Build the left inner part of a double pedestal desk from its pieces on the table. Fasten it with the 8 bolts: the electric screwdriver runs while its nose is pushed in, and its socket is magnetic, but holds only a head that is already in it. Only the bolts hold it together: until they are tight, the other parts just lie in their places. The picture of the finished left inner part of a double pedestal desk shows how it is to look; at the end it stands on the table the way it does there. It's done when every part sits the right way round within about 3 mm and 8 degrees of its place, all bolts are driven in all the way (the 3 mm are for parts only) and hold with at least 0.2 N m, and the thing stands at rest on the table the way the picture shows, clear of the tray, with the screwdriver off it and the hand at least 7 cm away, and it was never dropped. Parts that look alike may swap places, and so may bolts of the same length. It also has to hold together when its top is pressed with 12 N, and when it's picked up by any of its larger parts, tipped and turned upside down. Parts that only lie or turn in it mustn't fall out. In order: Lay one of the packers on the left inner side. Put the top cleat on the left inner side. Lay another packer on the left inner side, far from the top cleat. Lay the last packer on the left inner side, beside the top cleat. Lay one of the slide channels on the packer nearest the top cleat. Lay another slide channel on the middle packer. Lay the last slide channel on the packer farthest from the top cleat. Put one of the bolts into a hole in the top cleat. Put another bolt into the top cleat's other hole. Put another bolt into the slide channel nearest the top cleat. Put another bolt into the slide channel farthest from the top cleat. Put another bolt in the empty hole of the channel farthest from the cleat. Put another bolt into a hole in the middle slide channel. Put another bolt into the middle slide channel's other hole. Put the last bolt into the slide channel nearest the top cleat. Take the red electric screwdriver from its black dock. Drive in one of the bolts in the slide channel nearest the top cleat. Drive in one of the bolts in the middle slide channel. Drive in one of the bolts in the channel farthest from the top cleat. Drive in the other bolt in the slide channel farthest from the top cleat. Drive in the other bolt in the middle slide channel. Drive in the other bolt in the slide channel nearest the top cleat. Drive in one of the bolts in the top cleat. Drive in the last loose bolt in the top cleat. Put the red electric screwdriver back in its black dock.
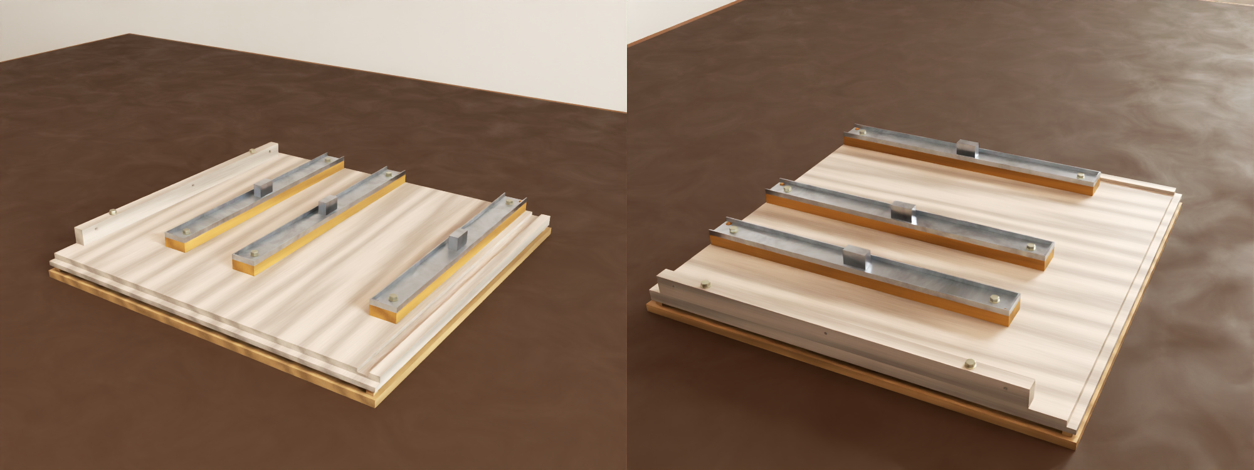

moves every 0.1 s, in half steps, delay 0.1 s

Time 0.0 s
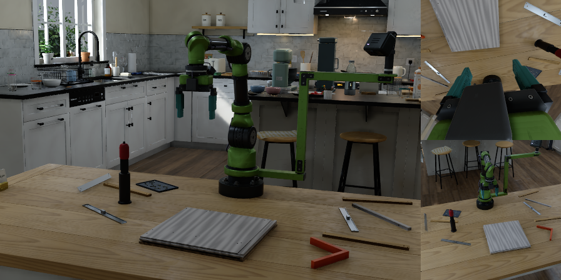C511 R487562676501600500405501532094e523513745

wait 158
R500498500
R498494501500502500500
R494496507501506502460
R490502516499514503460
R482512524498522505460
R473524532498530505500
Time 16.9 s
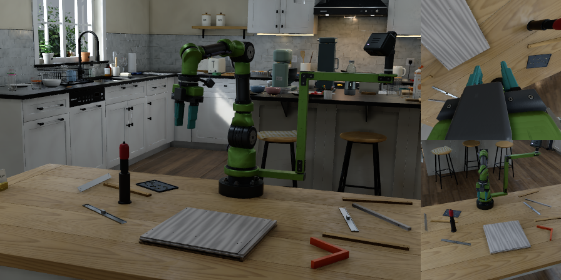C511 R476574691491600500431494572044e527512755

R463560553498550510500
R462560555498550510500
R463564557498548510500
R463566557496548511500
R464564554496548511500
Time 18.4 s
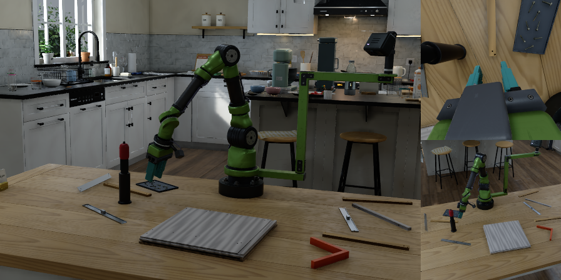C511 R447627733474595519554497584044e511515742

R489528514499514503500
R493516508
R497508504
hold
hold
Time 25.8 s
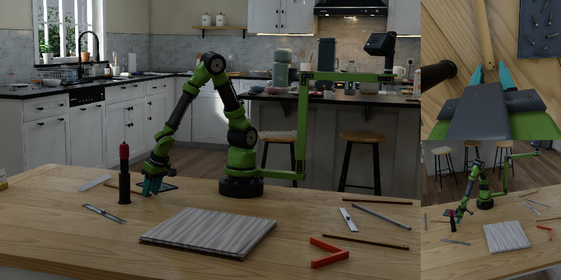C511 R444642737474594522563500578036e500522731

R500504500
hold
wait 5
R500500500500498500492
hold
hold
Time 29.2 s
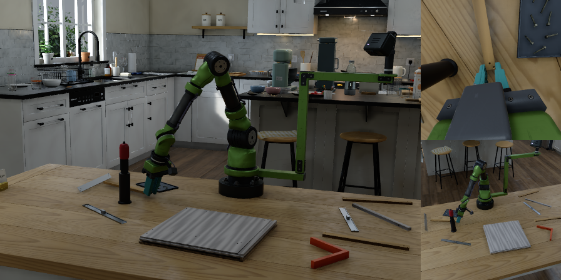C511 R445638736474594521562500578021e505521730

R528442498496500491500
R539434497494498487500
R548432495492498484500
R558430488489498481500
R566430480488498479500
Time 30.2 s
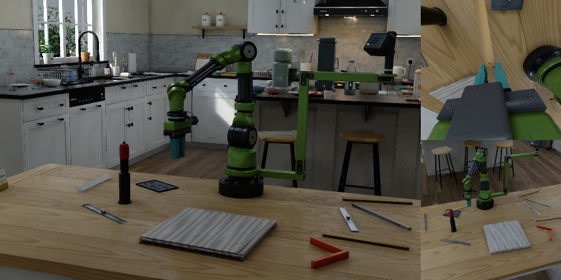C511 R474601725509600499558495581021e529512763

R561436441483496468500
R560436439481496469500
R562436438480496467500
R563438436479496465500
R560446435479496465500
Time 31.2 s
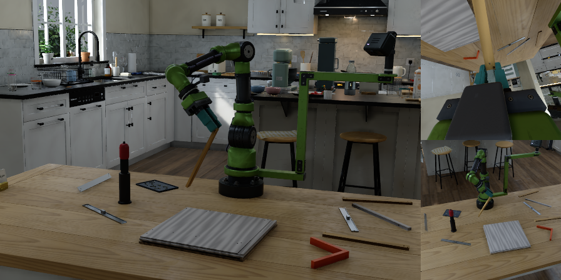C511 R507571688566569469547494588021e525512756

R562480420478496462500
R562492420478496462500
R560502421477496464500
R554512426479498465500
R543522436481498469500
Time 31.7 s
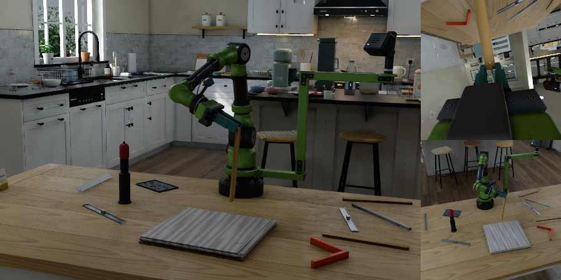C511 R523569667586535462542497591021e520514741

R534528449485498476500
R524532462490498483500
R514530474494500487500
R507524486497500493500
R504518494
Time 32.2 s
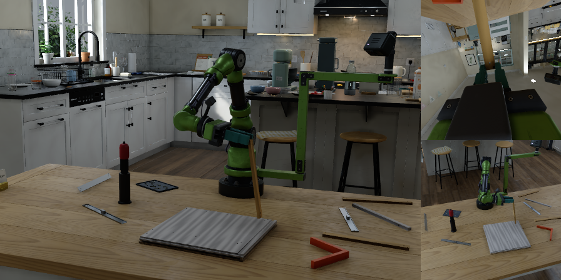C511 R529576657590517460540499591021e516518728

R501512497
R500508500
hold
hold
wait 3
R495502503
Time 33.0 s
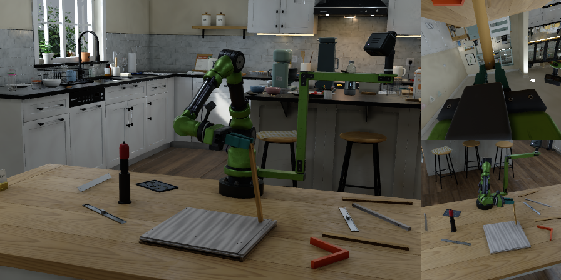C511 R529578657590517460540499592021e516519726

R486506504
R475510507502500504500
R464514512503500507500
R456518518506500513500
R451526523509500520500
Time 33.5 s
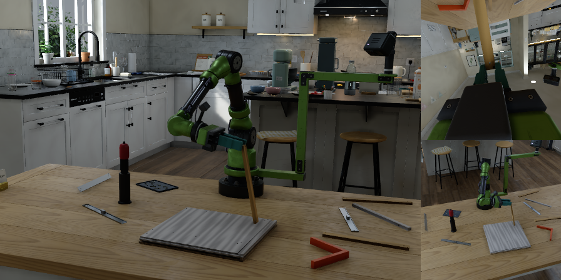C511 R521580660589522461541499591021e513520726

R450532525511500528500
R452536525513498533500
R454542524516498534500
R456546523517500536500
R455542521514500535500
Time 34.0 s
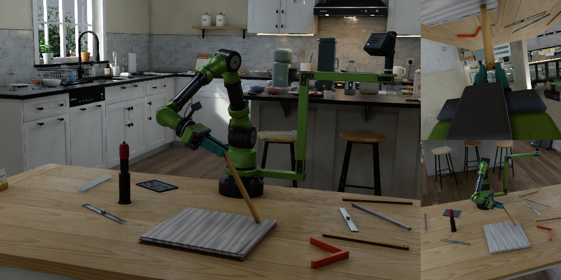C511 R508589666579550465540499591022e513519728

R453540522514500535500
R456542520516500534500
R462544518516500534500
R463548515515500533500
R465550514513500533500
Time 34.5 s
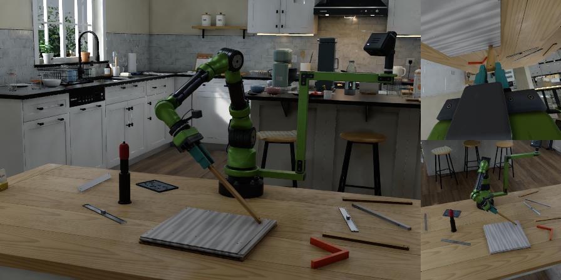C511 R496601671559576475540499591022e515518729

R469552514513500533500
R471554514516500534500
R475556512516500534500
R477556508513500533500
R479556507513500533500
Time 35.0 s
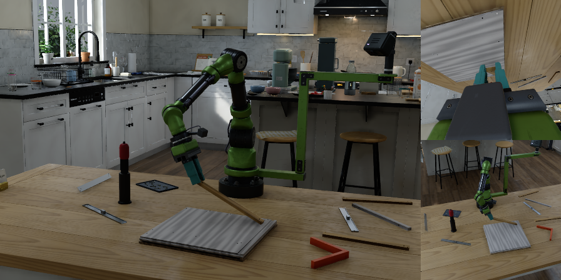C511 R490615675535592486541499591022e518519727

R485558507513500533500
R489556505512500530500
R491552504512500525500
R493548503510500522500
R495544503508500516500
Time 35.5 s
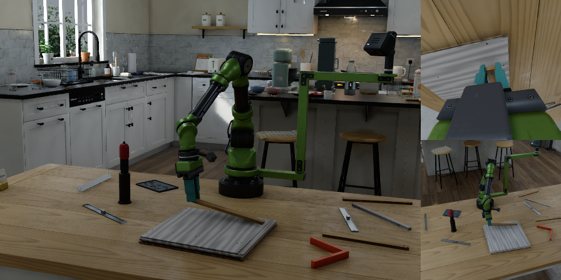C511 R486631676508600498541499591022e523522719

R495534503505500511500
R496526502504500509500
R498516501
R498508501502500504500
hold
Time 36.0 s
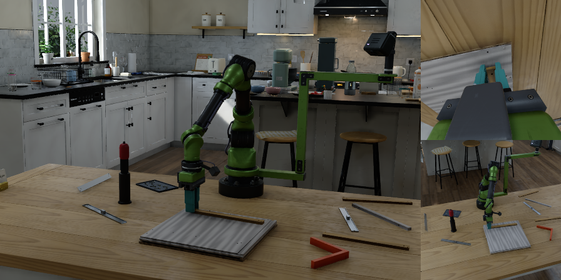C511 R485637677501600501541499591021e524524714

hold
R500500500
hold
R500500500500500500515
hold
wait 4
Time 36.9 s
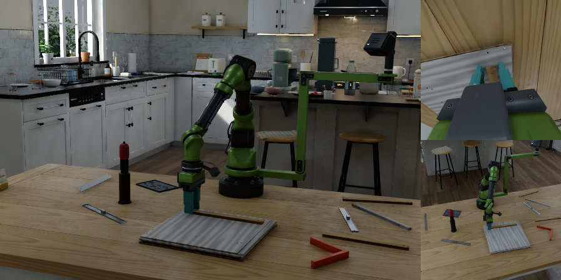C511 R485637677500600501541499591036e524525714

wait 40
R502498499
R502494499
R504488498500500500508
R512480492
R521474488
R531472486
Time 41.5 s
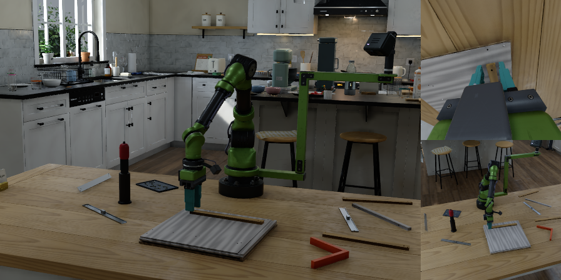C511 R487634676500600501541499591036e526523717

R541474483498500501500
R551482476
R556488474
R558490473
R555492476499500498500
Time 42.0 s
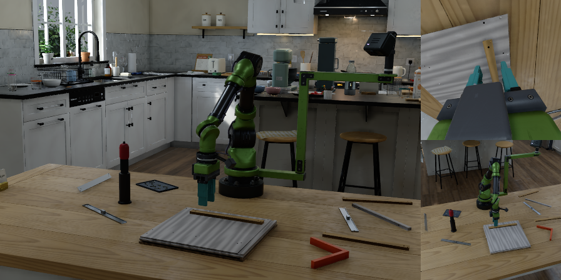C511 R498629670500600500541500591044e531521720

R551498481
R543504484
R530506488
R521508493
R511508495
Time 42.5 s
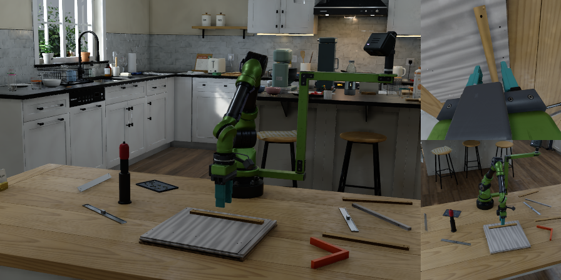C511 R511629665500600500541500591044e536522719

R504506498
hold
hold
R500500500
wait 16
R500508500500500500492
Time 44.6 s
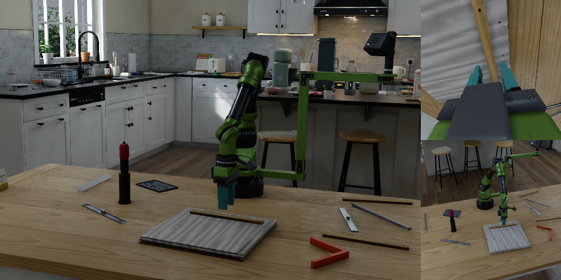C511 R512630665500600500541500591044e537522719

R500524500
R502534499
R502532499
R500524500
R500516500
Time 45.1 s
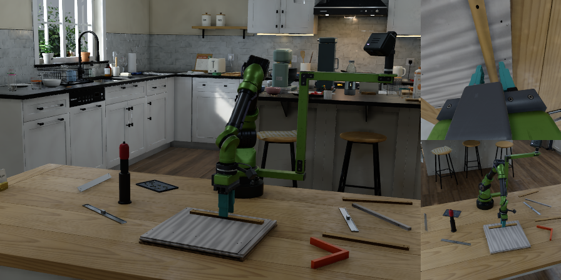C511 R512637665500600500541500591036e537525714

R500510500
R500506500
R500504500500500500464
hold
hold
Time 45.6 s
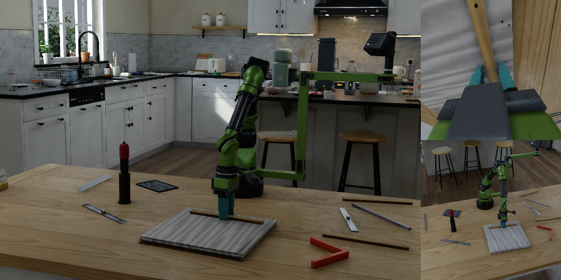C511 R512638665500600500541500591036e537525713

hold
hold
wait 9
R500494500
R501488502
R500480500500496500500
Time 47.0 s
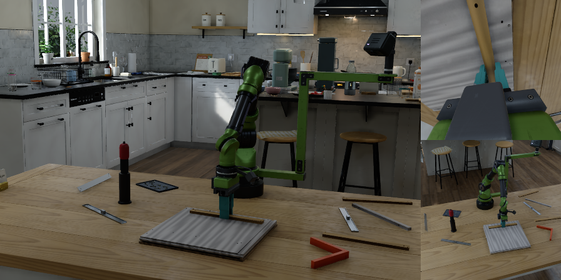C511 R512637665500600500541500591021e537525714

R499474498500490500500
R497468493500482500500
R492466488500474500500
R491470486500464500500
R491480485500456500500
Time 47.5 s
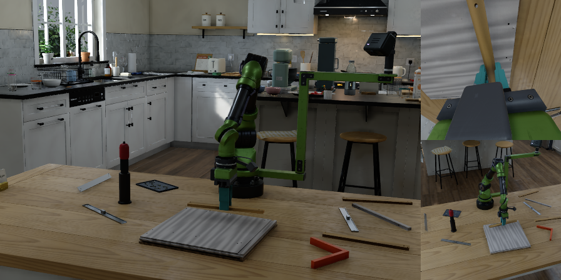C511 R511629663500600500521500598021e535522718

R490488483500452500500
R490494483500452500500
R490498483500452500500
R490498483500450500500
R490498483500450500500
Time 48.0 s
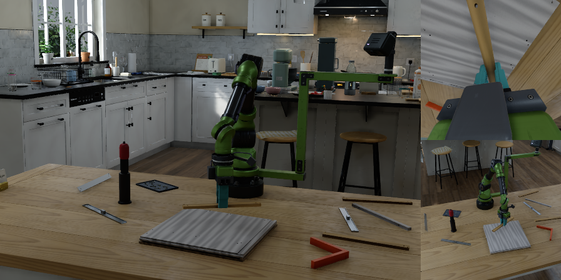C511 R508627658501600500475500597021e531523716

R490500483500452500500
R490500483500452500500
R490500483500450500500
R490502483500450500500
R490504483500452500500
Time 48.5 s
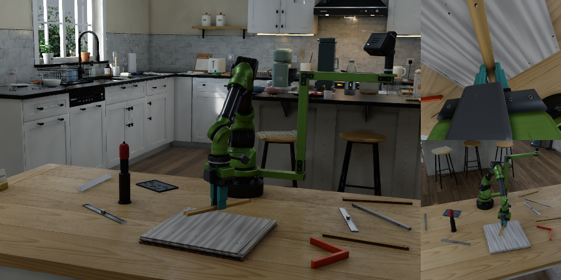C511 R505627653501600501433500574021e527525713

R491506485500454500500
R491506486498456501500
R492510488498462501500
R491512491500470500500
R495516494500480500500
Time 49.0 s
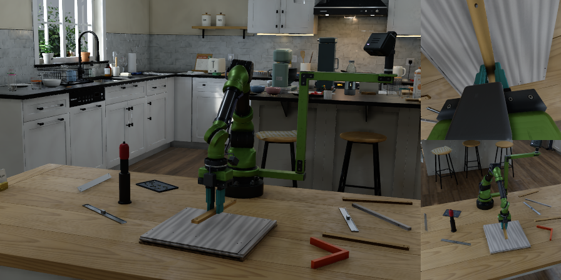C511 R503630650501600500410500544021e523528710

R498518496500490500500
R501514497500496500500
R500510500
hold
R500502500500500500500
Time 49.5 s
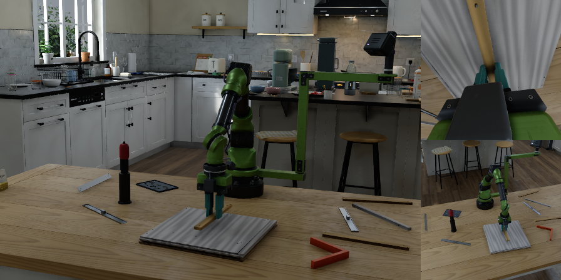C511 R502633649501600500408500540021e522529708

hold
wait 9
R502504499
R502512499
R503516501
R501516502
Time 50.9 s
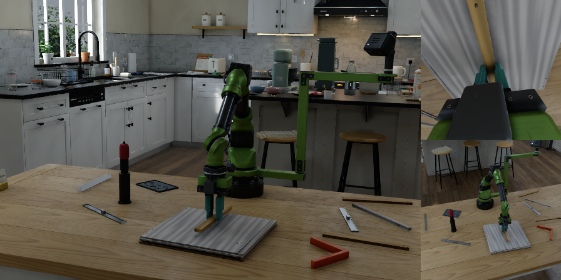C511 R503635649501600500408500540021e522530707

R500514500
R500510500
R500506500
R500504500
R500504500
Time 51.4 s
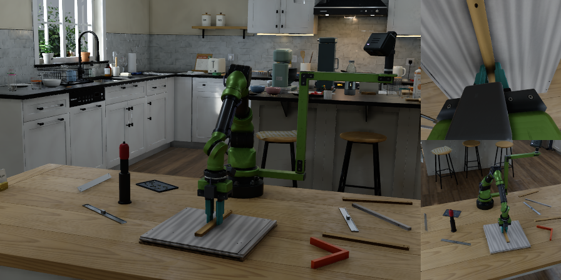C511 R503638649501600500408500540021e522531706

R498504501
R500504500
R500504500
hold
hold
R502504499
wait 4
Re491500500
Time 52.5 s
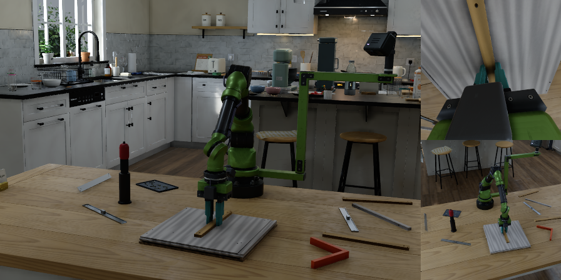C511 R503639649500600500408500540021e522531706

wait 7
R502502499
R502500499500500500514
R502500499500500500509
hold
hold
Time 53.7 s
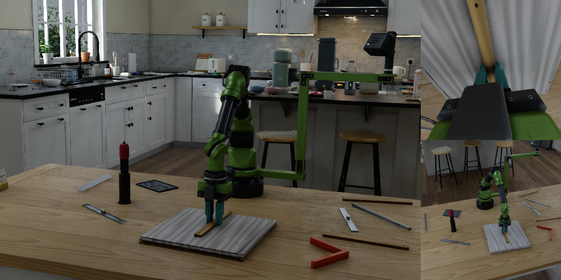C511 R503639649500600500408500540027e521531706

hold
R498494501
R498486501500500500511
R500472500
R500454500
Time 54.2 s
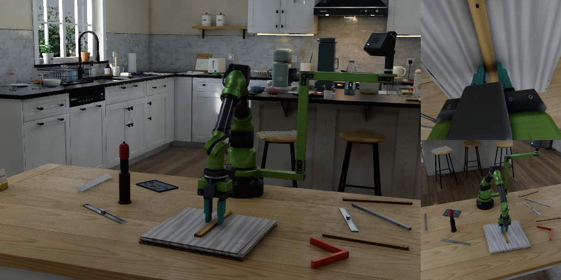C511 R503635649500600500408500540030e521530707

R500444500
R500444500
R500456500
R500474500
R500490500
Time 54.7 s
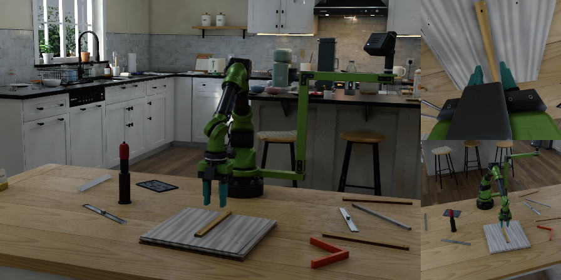C511 R503623649500600500408500540041e522526713

hold
hold
R500500500
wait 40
R502496499
R504490498500498500496
R519486498500496500500
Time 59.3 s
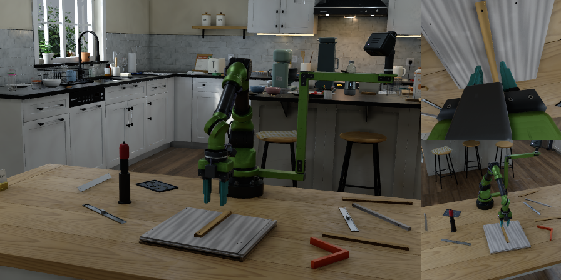C511 R503622649500600500408500539041e523525713

R536486497500494500500
R557488495500492500506
R575490491500490500500
R589494492500486500500
R597500495500484500500
